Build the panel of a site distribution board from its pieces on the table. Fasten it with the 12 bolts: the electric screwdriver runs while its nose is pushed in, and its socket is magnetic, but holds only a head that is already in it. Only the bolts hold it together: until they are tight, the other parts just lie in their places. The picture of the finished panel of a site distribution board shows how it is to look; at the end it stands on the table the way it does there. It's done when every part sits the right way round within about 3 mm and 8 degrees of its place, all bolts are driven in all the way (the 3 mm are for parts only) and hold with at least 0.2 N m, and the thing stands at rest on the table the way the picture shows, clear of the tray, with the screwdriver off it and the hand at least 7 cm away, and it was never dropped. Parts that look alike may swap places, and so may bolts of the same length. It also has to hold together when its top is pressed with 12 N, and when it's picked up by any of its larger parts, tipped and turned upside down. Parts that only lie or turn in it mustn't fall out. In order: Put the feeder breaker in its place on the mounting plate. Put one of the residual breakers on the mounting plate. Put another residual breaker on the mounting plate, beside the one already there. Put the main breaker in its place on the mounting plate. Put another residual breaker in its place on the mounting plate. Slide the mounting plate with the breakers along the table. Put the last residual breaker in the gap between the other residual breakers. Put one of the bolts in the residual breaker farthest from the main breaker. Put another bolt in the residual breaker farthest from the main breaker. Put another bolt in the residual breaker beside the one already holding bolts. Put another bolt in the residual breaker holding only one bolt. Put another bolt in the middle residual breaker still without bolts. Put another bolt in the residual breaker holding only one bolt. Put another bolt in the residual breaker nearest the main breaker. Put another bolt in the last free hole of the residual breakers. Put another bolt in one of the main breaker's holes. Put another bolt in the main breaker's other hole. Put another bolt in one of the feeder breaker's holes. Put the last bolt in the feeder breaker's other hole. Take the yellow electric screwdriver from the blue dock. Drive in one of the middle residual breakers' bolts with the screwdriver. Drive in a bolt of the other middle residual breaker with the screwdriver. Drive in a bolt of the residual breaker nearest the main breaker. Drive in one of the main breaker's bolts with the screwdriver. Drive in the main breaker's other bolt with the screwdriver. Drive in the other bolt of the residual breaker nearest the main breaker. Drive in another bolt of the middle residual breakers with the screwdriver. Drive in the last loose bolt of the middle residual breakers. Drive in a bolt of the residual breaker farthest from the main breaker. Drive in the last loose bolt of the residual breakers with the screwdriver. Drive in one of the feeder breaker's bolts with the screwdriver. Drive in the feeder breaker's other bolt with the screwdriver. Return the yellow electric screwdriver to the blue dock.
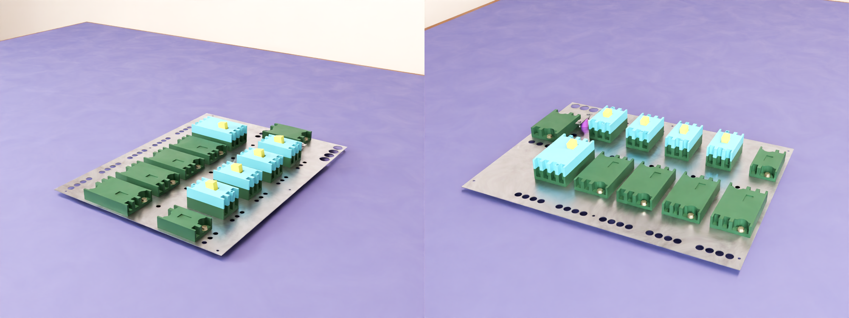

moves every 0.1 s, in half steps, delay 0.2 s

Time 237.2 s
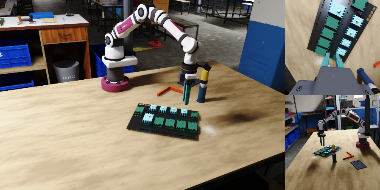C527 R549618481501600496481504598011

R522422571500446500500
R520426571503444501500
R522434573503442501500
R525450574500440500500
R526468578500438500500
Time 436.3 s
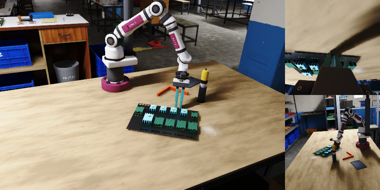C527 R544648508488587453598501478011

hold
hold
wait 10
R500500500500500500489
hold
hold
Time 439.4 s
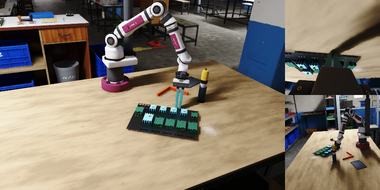C527 R544647508488586451598501478006

R494474494497522492500
R490470491495538485500
R488470489492550482500
R485472486489556479500
R484474484488560477500
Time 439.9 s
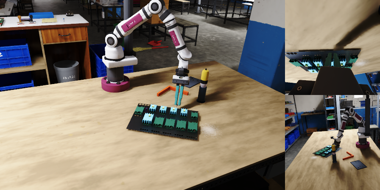C527 R543641507485586452590492458006

R485476486488562477500
R485476486486562477500
R485476486484560478500
R485478486483558476500
R485482486483560476500
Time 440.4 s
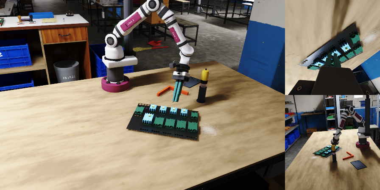C527 R539635503477585452549468419006

R484484484482560477500
R484490484480560477500
R484494484480558477500
R484496484480558477500
R484496484478558478500
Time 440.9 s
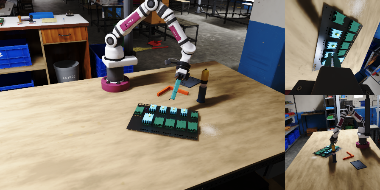C527 R536631499469583453491449415006

R485496486478558478500
R485496486476558479500
R484496484473556477500
R484496484473556477500
R485496486474556479500
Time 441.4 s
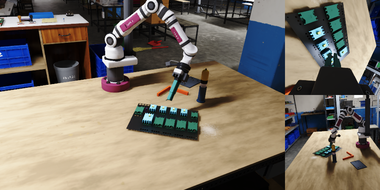C527 R532630495462581455439441447006

R487496486472556480500
R484496484470556479500
R484498484470556479500
R483502487470554481500
R485506486468554481500
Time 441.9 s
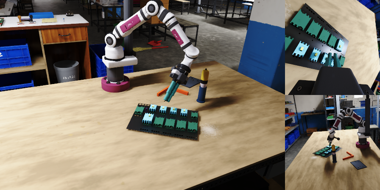C527 R528628490454578457413450503006

R485510486468554481500
R485512486466552480500
R485514486464552481500
R484514484465554482500
R484516484465552482500
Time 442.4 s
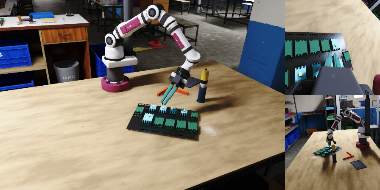C527 R524630485447574459422476558006

R485518486463550483500
R485520486463548483500
R485522486466546486500
R490522489473536488500
R494522494480524492500
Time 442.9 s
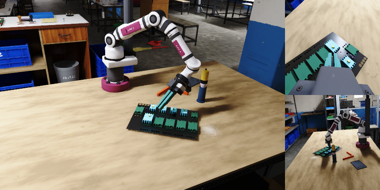C527 R519635481439570463458511590006

R497518497490512495500
R497510499
R500504500
R500502500500500500500
R500500500
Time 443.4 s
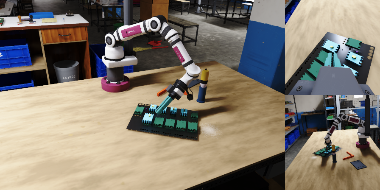C527 R517639479437569464474524593006

hold
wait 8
R500502500
R502504499
R502508499
R500512500
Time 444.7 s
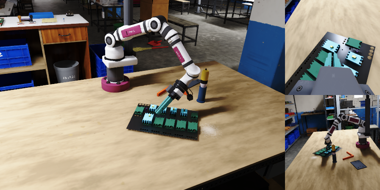C527 R517639479436569464474524593006

R500512500
R500512500
R500508500
R500504500
hold
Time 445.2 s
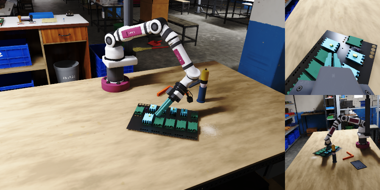C527 R517642479436569464474524593006

hold
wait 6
R500498500500502500515
R500498500500502500504
hold
hold
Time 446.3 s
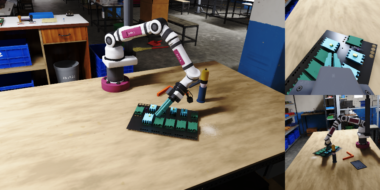C527 R517642479436569465475524594010

hold
hold
hold
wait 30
R500496500
R501490502500498500500
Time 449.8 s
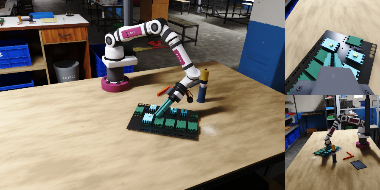C527 R517642479436569465475524594010

R505480509504494501500
R508470518509488501500
R517468537515476501500
R526472552524464502500
R532476563529454505500
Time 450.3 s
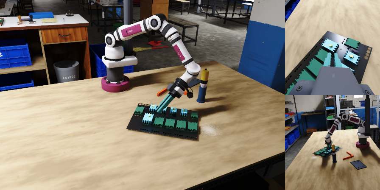C527 R520636485441571462461516591010

R536478570532448506500
R538482574532446506500
R537484572530446507500
R537484572530446509500
R537484572530444509500
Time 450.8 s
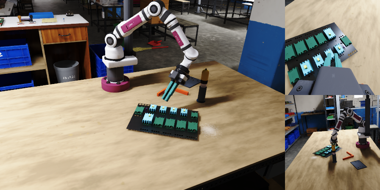C527 R530631503456579457425494566010

R536488570529442509500
R536492570527442510500
R536496570525442511500
R536498570525442511500
R536502570525440511500
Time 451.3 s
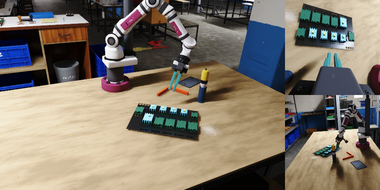C527 R540628522471586457404475514010

R537504572524440509500
R537504572522440509500
R536504570521438512500
R538504569520438510500
R539504571520438510500
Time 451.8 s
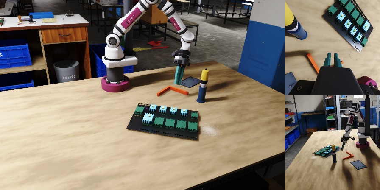C527 R549629542485592463416468456010

R540504573520436510500
R538504574520436510500
R537506572518438511500
R540508573518438509500
R540512575518436509500
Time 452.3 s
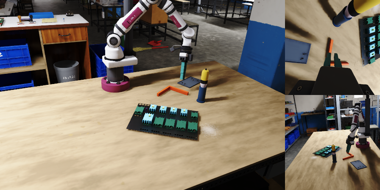C527 R559630562495596473459473413010

R540514575518434509500
R541520577517434507500
R541524579517436507500
R541526579515436508500
R541528579516434505500
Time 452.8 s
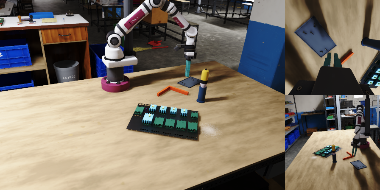C527 R570635585499599486524487404010

R544530580516436503500
R543530576516438503500
R537530566516448503500
R528528552513460502500
R517522532508476499500
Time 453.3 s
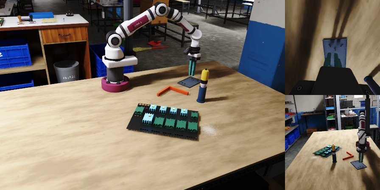C527 R578641603498600498568499427010

R509512514504488499500
R504506505
R503502501
hold
hold
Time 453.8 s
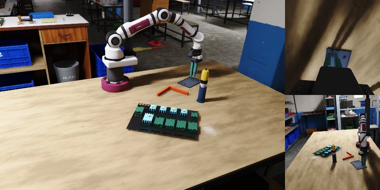C527 R581644607498600501576502435010

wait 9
R500504500
R500508500
R500512500
R500516500
R500514500
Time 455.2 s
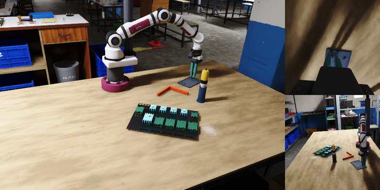C527 R581646607498600501576502435010

R500508500
hold
hold
R500500500
hold
R500500500500500500490
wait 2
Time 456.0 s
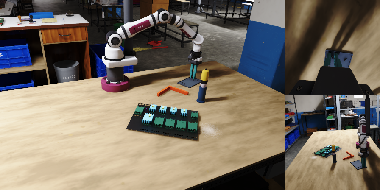C527 R581648607498600501576502435010

hold
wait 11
R500498500
R500494500
R496490493
R489482480500498500500
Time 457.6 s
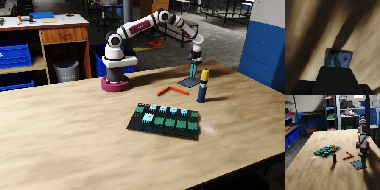C527 R581647607498600501576502435006

R480478460
R466478438500496500500
R455480418
R449482412499494503500
R444484409
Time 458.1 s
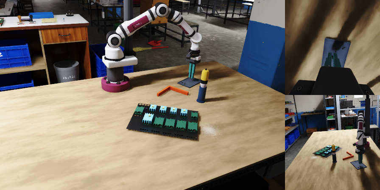C527 R574642594500600502578501437006

R443484407497496503500
R448484403497494503500
R454488402499492503500
R460492400498494501500
R460494400496494501500
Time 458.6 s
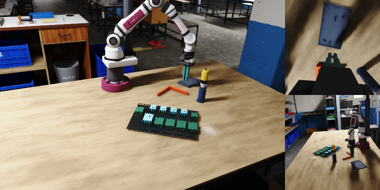C527 R560638569499600502581502442006

R459494398497492503500
R458496396499492503500
R460500395498494501500
R471504396496494501500
R481508394496494501500
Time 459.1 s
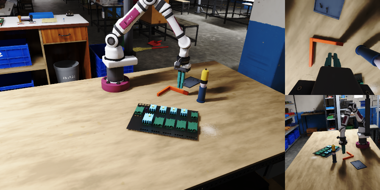C527 R549637541499600502585502447006

R487514393496494501500
R491518399498494501500
R494522420498494501500
R497520446
R501516470
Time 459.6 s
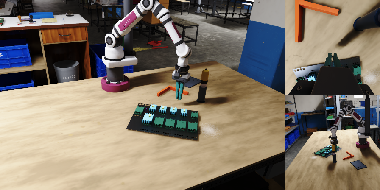C527 R545641514498600502588503452006

R502510487
hold
hold
hold
hold
hold
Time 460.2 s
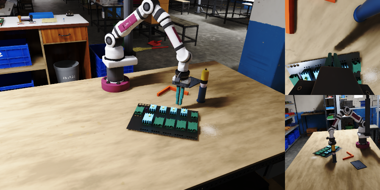C527 R546643511498600501588502452006

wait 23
R499502496
R497504492
R496508489500498500500
R496512487
R498514488
R499512492
R498508494
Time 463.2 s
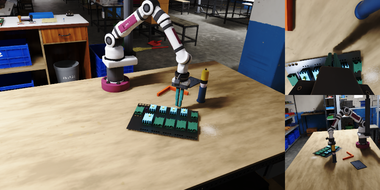C527 R545645509498600501588502453006

hold
hold
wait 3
R500500500500500500514
R500500500500500500505
hold
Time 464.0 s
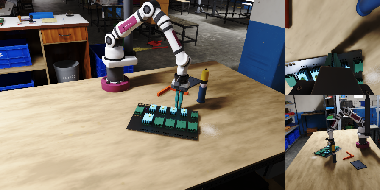C527 R544647508498600501588502453006

hold
hold
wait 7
R500500500498498501500
R500500500492494503500
R501500502483490506500
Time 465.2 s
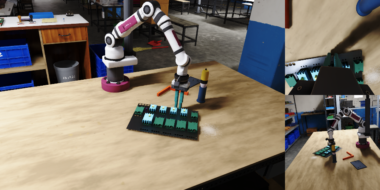C527 R544647508498600501588502453011

R503500501472482512500
R500502500463476515500
R500502500458472514500
R499502503458474514500
R498502501464482512500
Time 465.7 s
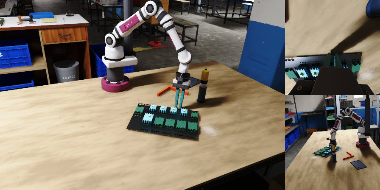C527 R544647508490596472595501469011

R499500498473490507500
R499500498484496503500
R498502501492500501500
hold
R500500500
